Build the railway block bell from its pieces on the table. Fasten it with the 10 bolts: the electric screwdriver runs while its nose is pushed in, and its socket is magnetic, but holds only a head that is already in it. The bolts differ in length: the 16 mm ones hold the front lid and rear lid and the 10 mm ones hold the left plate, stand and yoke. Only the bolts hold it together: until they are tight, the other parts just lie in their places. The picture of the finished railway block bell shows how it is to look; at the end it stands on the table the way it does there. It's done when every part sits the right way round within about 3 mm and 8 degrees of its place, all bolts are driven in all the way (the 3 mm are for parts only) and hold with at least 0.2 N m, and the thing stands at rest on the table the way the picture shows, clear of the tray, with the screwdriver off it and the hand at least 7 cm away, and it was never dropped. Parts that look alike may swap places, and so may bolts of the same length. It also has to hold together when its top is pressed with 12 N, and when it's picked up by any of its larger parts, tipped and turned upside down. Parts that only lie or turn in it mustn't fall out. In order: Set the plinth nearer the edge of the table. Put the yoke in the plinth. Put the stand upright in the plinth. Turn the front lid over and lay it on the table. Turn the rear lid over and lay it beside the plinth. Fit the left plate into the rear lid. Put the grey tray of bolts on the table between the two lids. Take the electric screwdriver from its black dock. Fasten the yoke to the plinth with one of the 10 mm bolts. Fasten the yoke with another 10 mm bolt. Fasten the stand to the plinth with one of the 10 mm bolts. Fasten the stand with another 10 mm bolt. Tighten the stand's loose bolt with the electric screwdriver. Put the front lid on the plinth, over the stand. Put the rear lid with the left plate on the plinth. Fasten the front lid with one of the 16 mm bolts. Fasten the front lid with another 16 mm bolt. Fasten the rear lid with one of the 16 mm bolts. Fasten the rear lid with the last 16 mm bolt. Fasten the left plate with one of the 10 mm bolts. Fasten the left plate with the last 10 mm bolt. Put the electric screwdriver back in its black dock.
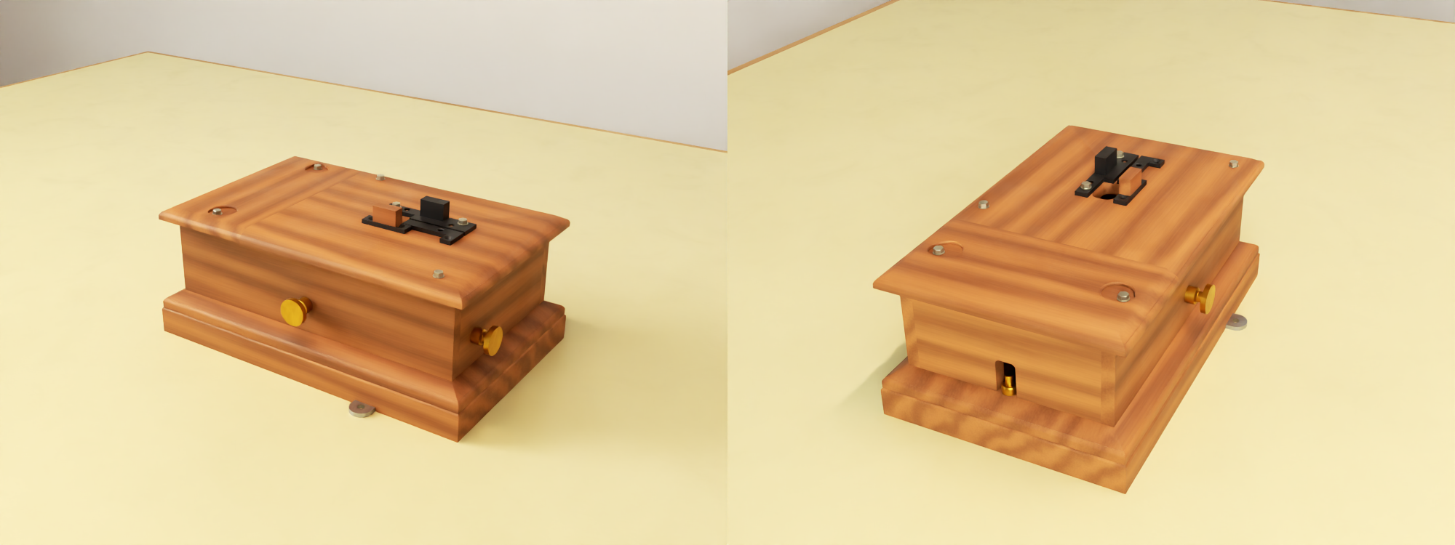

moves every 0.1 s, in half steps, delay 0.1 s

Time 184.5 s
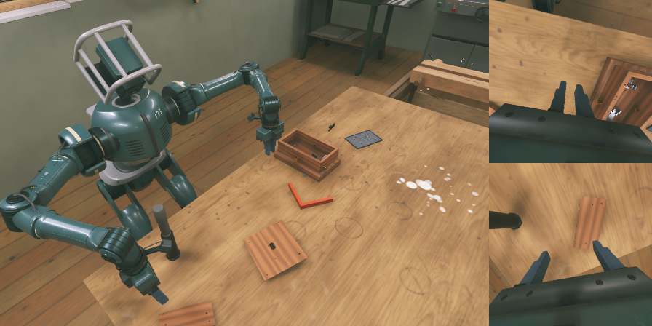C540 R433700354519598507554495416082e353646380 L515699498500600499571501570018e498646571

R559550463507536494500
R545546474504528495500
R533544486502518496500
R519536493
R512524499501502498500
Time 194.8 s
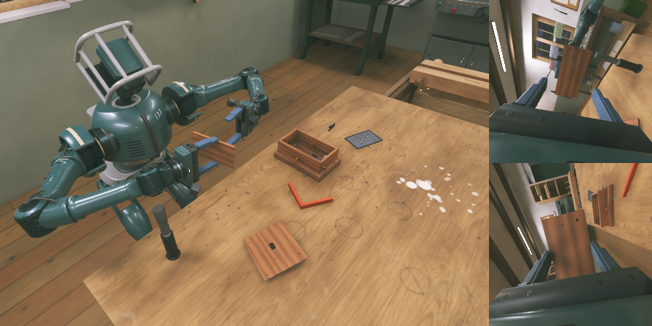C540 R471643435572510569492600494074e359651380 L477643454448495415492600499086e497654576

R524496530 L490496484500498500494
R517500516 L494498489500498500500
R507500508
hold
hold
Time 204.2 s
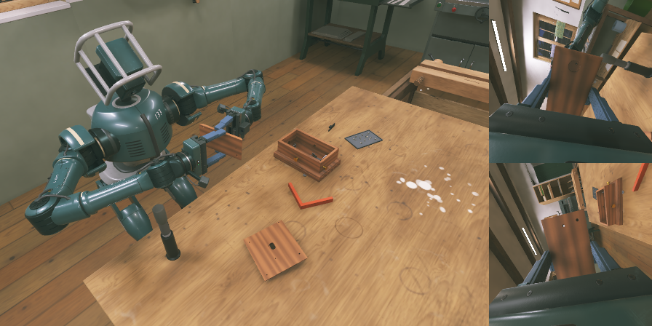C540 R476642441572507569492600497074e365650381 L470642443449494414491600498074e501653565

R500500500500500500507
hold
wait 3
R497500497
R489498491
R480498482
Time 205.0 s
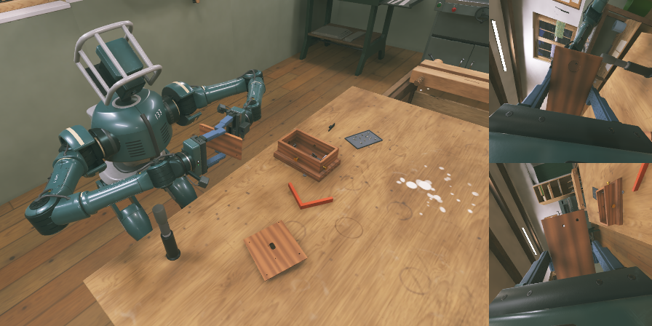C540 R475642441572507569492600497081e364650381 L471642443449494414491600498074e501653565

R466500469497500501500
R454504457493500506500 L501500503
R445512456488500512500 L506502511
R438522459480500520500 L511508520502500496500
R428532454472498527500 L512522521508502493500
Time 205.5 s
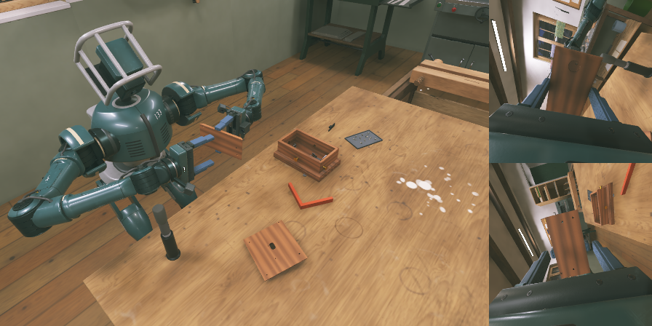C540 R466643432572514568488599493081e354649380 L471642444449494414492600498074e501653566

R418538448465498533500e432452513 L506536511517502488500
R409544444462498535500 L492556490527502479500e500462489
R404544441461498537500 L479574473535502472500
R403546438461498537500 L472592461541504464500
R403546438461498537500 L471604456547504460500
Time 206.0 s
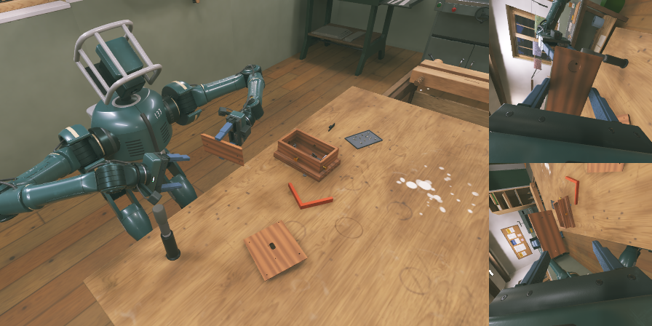C540 R442654417560556557459583461081e334638383 L470657443449522417510598520074e501643562

R401542438460498539500 L471606456550504457500e484388400
R401540438460496539500 L472606459550504457500
R401542438462496540500 L474606460550504457500
R401540438462496540500e471494511 L476604461551506460500
R399538437462496540500 L476602461550508461500
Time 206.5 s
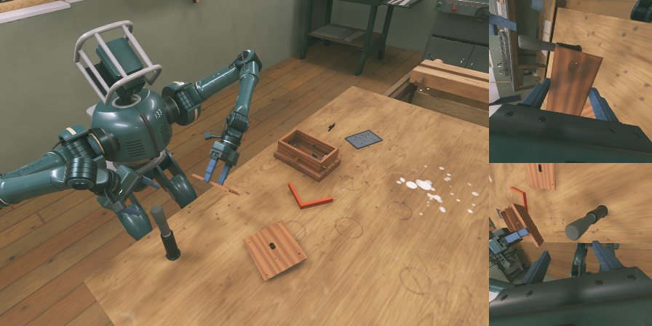C540 R418664402537586535440551439081e326637386 L463682433461568438541573554074e495621537

R404536437463496538500 L475600462550510461500
R413532441465498534500 L473598463552510462500e414498345
R426528451471498531500 L474592466549510465500e427534360
R444532464479498523500 L476582471543508469500e445558383
R465534475484498515500 L482572477533506475500e462566408
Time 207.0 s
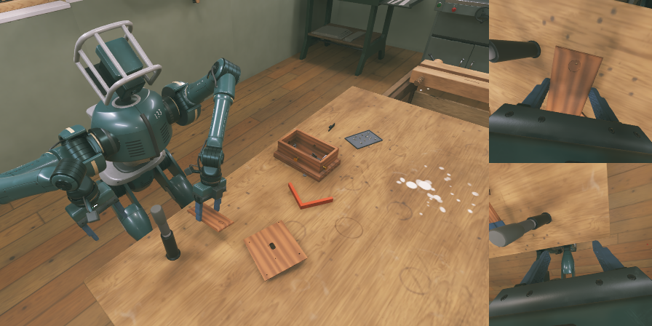C540 R395673386507600506431509428081e319639388 L457708423486597480564524573074e475615497

R482530487492498507500 L487562485523506484500e480562438
R493520497 L493552492513504491500e493552462
R500510500 L497536497
L499520497e507522494
L500508500
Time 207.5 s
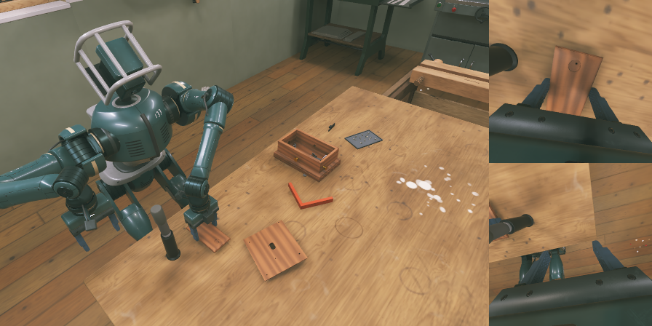C540 R390680383500600499432500427081e316641389 L454724419500600500569500573074e470630481

L500504500500500500500
hold
hold
hold
hold
L500498500
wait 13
L500506500
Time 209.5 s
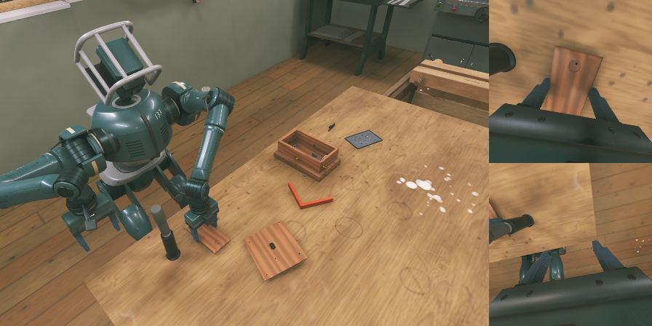C540 R390680383500600499432500427081e316641388 L454725419500600500569500573074e471631481

L502512501e510514498
L502514501
L500512500e511516500
hold
hold
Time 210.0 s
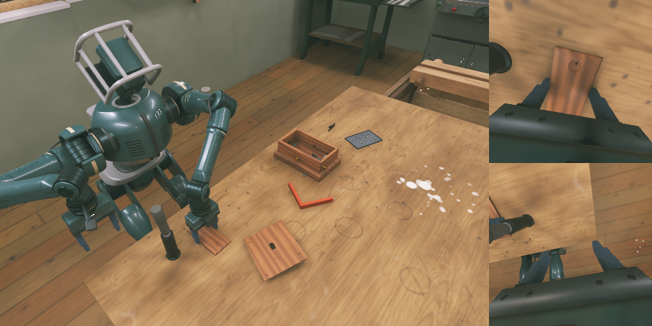C540 R390680383500600499432500427081e316641388 L454727419500600500569500573074e473634481

hold
hold
hold
L499504502500500500514
L499504502500500500508
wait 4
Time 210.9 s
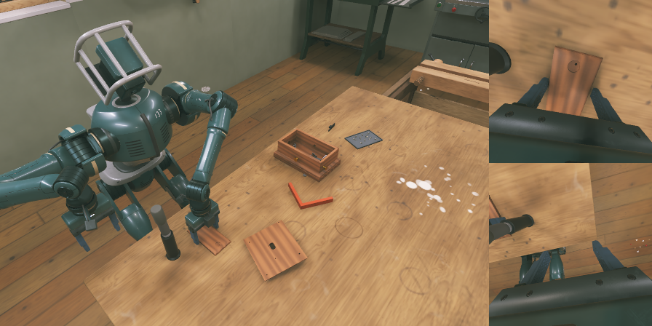C540 R390680383500600499432500427081e316641388 L454727420500600500569500573082e473634481

L498500499
L498492499
L498484499
L500474500
L501468498
L503470499
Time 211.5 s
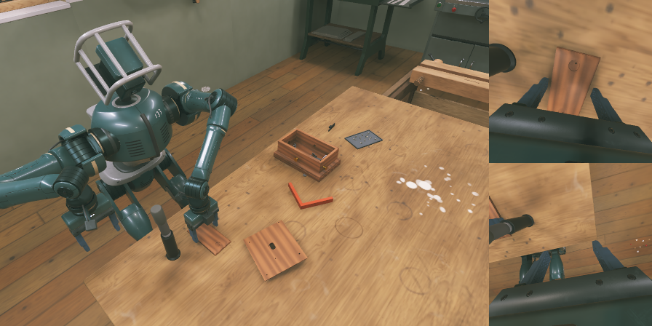C540 R390680383500600499432500427081e316641388 L454723419500600500569500573082e473632482

L502480501
L500490500
hold
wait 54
R500498500
R500490500
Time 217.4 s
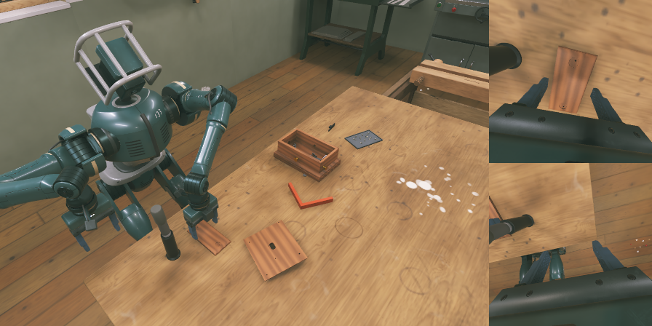C540 R390680383500600499432500427081e316641388 L454720419500600500569500573082e473630483

R500476500
R500456500
R498442499e509472504
R499438502
R500444500
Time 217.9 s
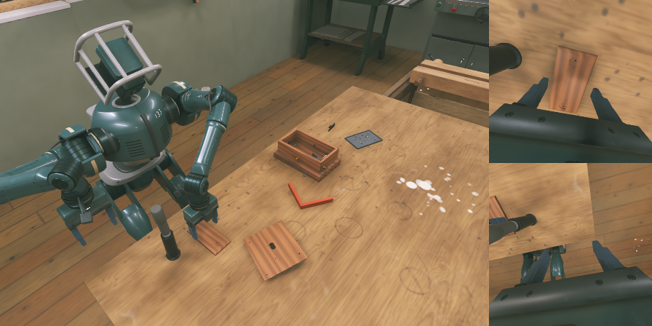C540 R390671383501600499432500427081e318638389 L454720419500600500569500573082e473630483

R500462500
R500476500
R500488500
hold
hold
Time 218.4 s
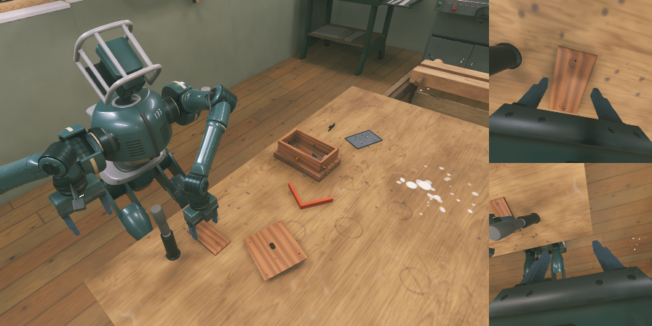C540 R390662383501600499432500427081e320634389 L454720419500600500569500573082e473630483

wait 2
B500500502
B500500510
B500500523
B500500537
B500500549
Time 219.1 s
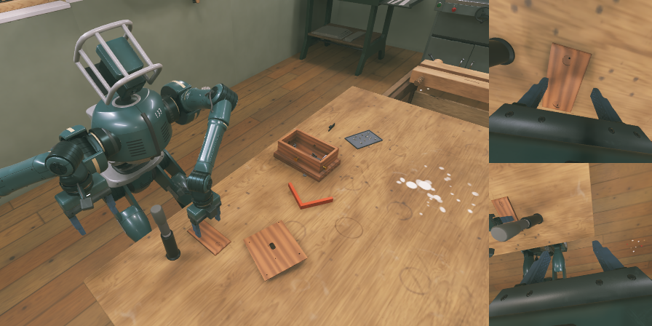C540 R395662384501600499435500424081e323634388 L458720423500600500565500576082e474630486

B500500560
B500500568
B500500574
B500500576
B500500577
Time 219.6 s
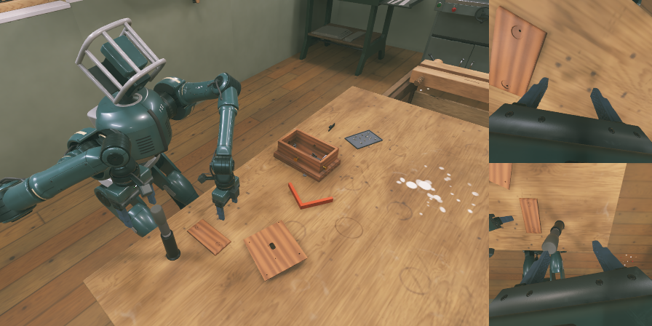C540 R424662391500600500455500411081e351634378 L475720444500600500546500589082e476630507

B500500575
B500500570
B500500563
B500500554
B500500542
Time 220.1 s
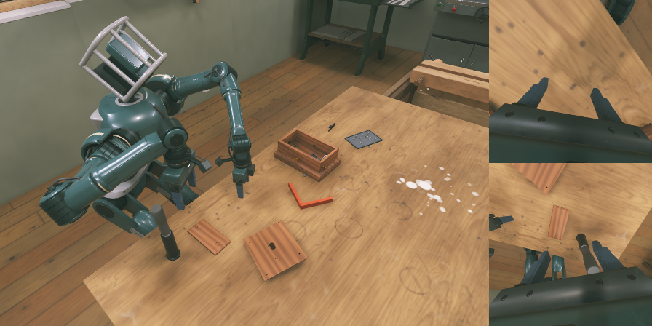C540 R452662406500600500479500402081e386634375 L488720470500600500522500598082e472630533

B500500528
B500500514
hold
hold
hold
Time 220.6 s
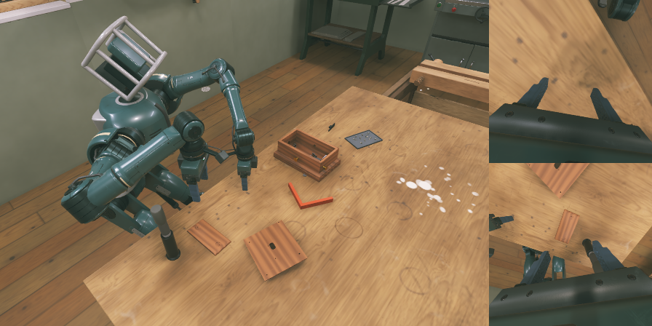C540 R459662411501600500486500401081e398634376 L490720478500600500515500599082e469630541

hold
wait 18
R502502501
R507506499500504500500
R519514497501510498503
R535528496503518497500
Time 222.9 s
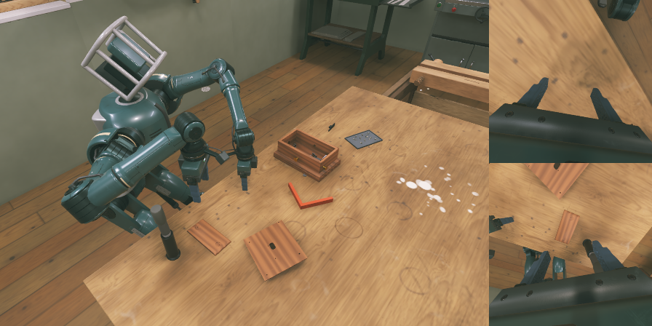C540 R460663411501600500484500401081e398634376 L490720478500600500515500599082e469630541

R551540494503524497493
R567552493504532495500
R578560493502538495491
R583566491502540495500
R585566492505540494500e548502515
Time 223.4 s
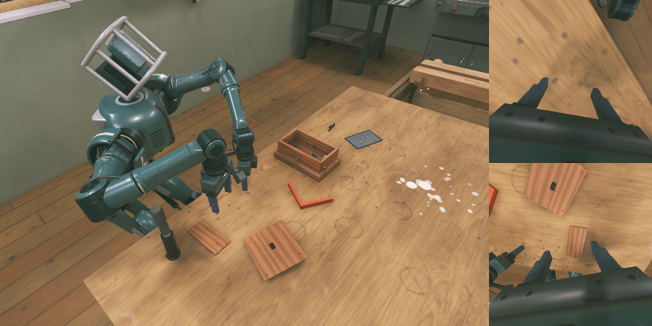C540 R476675409504600502458504409075e405635378 L490720478500600500515500599082e469630541

R586568490505540494500
R586566490505540494500
R585566492505540494500
R586566495508540493503
R586566495507540494500
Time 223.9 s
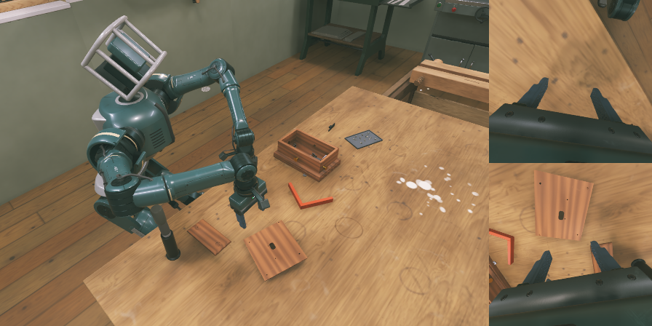C540 R500695407511599505426511433078e422639384 L490720478500600500515500599082e470630541

R583564491507540494496
R574560492507536494500
R562556493507530494500
R547552497504520495500
R530546501501512498500e526516520
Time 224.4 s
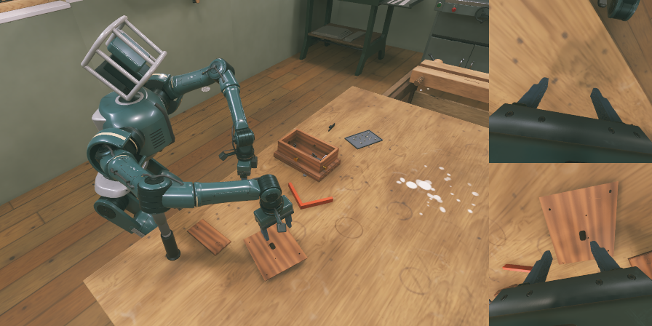C540 R517709406515599507412517456074e434645391 L490720478500600500515500599082e470630541

R516534503
R507520503
R502510501
hold
hold
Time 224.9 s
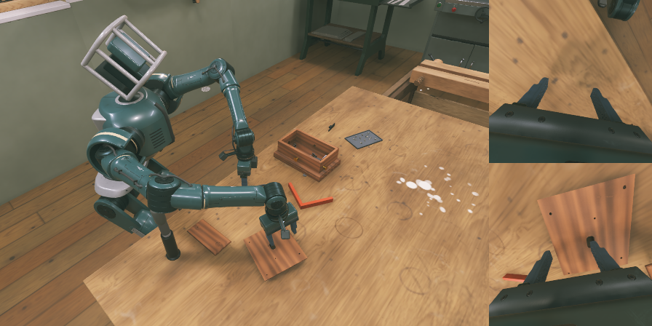C540 R520716406516599507410517459074e438648394 L490720478500600500515500599082e470630541

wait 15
R500502500
R502508501
R504516502
R504524502
R504526502
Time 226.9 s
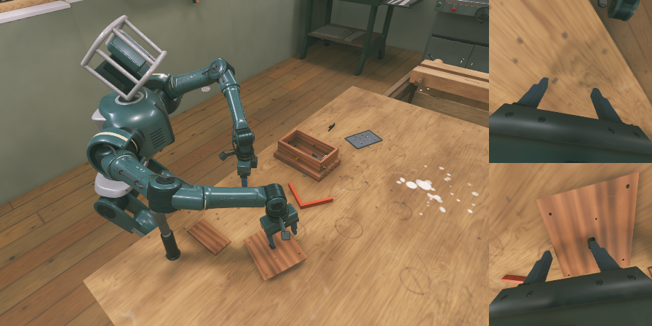C540 R521719406516599507410517459074e439650394 L490720478500600500515500599082e470630541

R501522503
R501512503
hold
hold
R500500500500500500460
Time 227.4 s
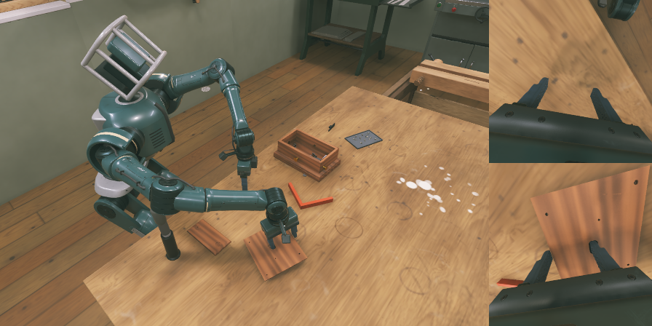C540 R521722407516599507410517459074e439651395 L490720478500600500515500599082e470630541

R500500500500500500460
R500500500501500498460
R500500500500500500490
R500502500500500500490
R500502500500500500490
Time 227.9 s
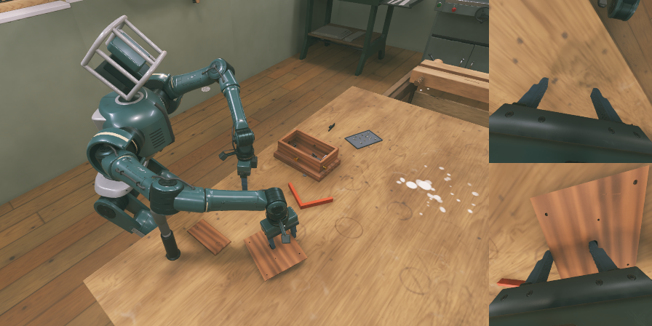C540 R521722407516599507410517459069e439651394 L490720478500600500515500599082e470630541

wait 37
L500500500500500500503
R500494500
R500484500 L500498504497498501488
R500464504504506502500 L500494509493496501500
R498446514507510503500 L501492513488494501483
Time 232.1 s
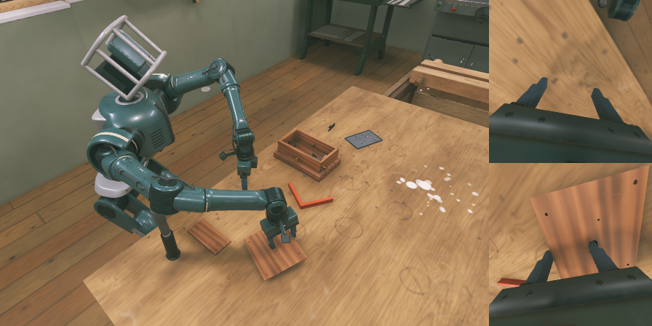C540 R521721407516598507410517459069e439650394 L490720478500600499514501599081e470630541

R492444527516522507500 L500490515484492502500
R486454542526534512500 L499488517483490503491
R482462553531542514500 L501488518483490503500
R480466559535546516500 L500488520483488503491
R480466559536546516500 L502488521481488503500
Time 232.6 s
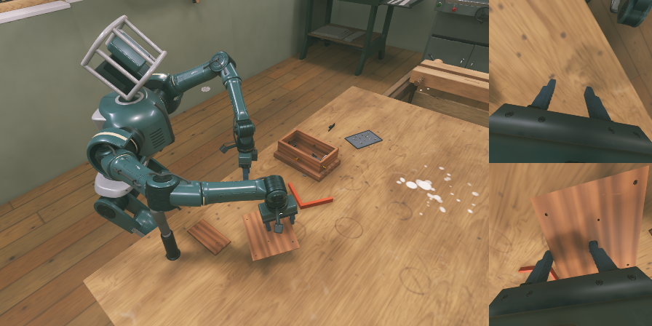C540 R518709415512597521402515485069e437646394 L490717482499599486507514599055e471627553

R482466560536546516500 L500488520481490503491
R483468552532540517500 L500488520483490503500
R487472544526534516500 L500488520483490503494
R490478533520526514500 L502486521480490504500
R493486525516518509500 L501484522479488504492
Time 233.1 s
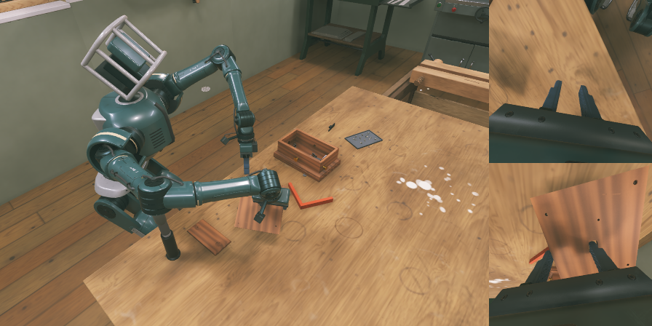C540 R514700429511589544403499526069e434646390 L491714487499595470496530595032e471626567

R494490517512512508500 L501482527475486506500
R495490515509510509500 L501478531471484507492
R490488526516516514500 L501476536469484510500
R486486540521524521500e496496498 L502474538468484512500
R481490551527532528500 L502474538466486513500
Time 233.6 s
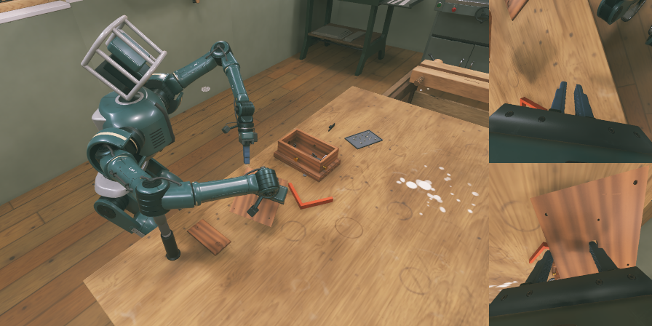C540 R512697435510584554409486539069e433646389 L491708495499585448482551584016e467629587

R479490561531534534500 L501474538466486513500
R477494566535536538500 L502474538467486514500
R478494567535536540500 L502474538467486514503
R477494566534532542500 L502472540467486516500
R476492568535528544500 L502470540466488517496
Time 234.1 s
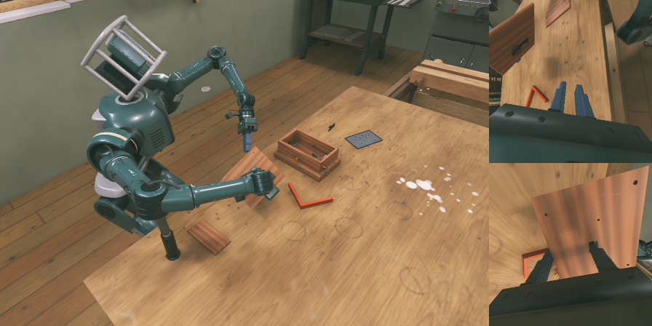C540 R506695453506566575439444555069e431649388 L492700506499563422463572558019e456647614

R477492566534528546500 L502472540466490517500
R477492564533526548500 L502474540468490518500
R477494564533524548500e505506504 L502472538468492518500
R477494566532522550500e511492509 L502472538468494518500
R477496566532518552500e517486516 L501474536470496517500
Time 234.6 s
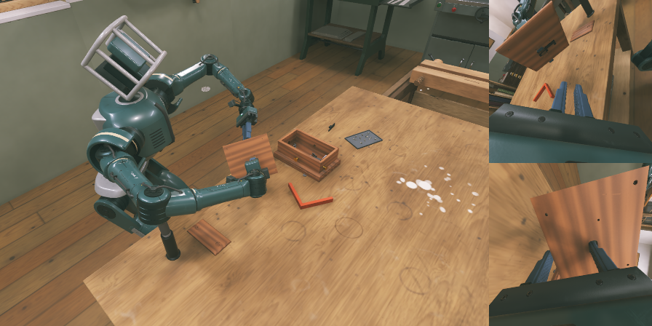C540 R500693468502545589479413544069e432652388 L492693516499539408448578534015e447657624

R475496565532512552500e523494521 L500474533474496514500
R476500562531508553500e526502525 L501482527476496513500
R476496564531506553500e529498528 L503480523479496512500
R476498564530506555500e530498531 L500484515482496511500
R478498563530506555500e530504531 L499488506485498509500
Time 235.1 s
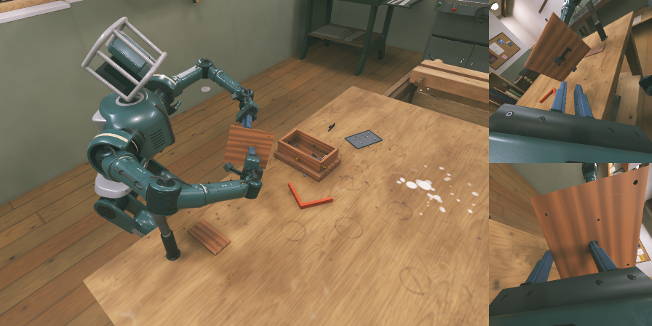C540 R493693486497519598528406519069e438650394 L492687524499516401436576513015e439663628

R483496562528506550500e530510531 L501492494489498506500
R484496565524506544500e528514530 L501494483491498505500
R488498560517504530500 L499498478494500504500
R495498555510502516500e521516527 L499498478
R498496543506502507500 L501500483
